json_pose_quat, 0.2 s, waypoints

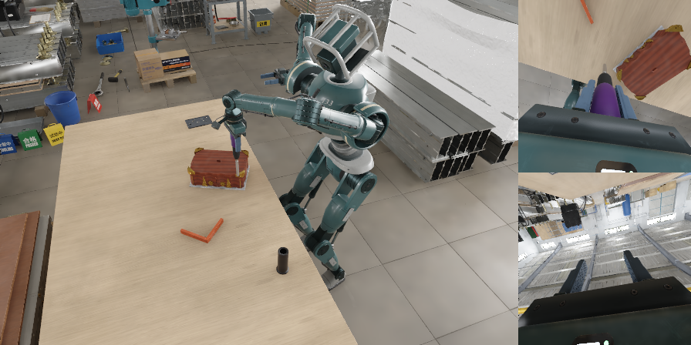R 89 -546 293, 99 -17 0, 17 99 0, 67. L 479 -34 315, 0 0 -100, 0 -100 0, 35. Base. Camera 911 1086 1185, -33 -69 -65, -90 44 -2
{"right": {"position": [0.089, -0.546, 0.293], "rotation": [0.704, 0.059, 0.705, -0.059], "gripper": 0.067}, "left": {"position": [0.479, -0.034, 0.315], "rotation": [0.001, 1.000, 0.000, 0.001], "gripper": 0.035}, "base": [0.000, 0.000, 0.000]}

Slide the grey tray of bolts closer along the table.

{"right": {"position": [0.088, -0.547, 0.292], "rotation": [0.704, 0.060, 0.705, -0.059]}, "left": {"position": [0.479, -0.035, 0.316], "gripper": 0.000}, "base": [-0.001, -0.014, -0.026]}
